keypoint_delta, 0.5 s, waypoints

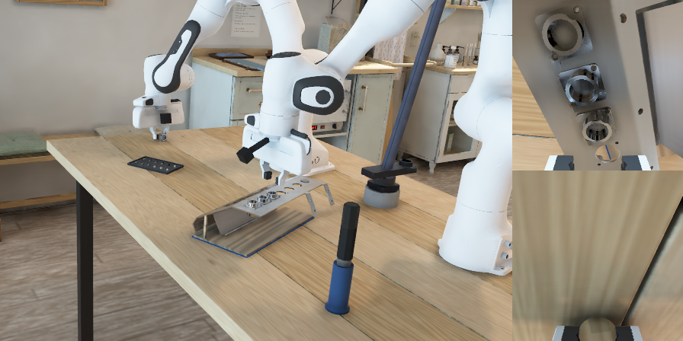R -300 575 2079, 11 98 -13, 72 1 69, 22. L 78 438 1300, 0 100 1, -65 -1 76, 32. Camera 595, 3 31 95, 100 -8 0

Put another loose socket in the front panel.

R500456491518500515486499484 L500498498496499506505500501
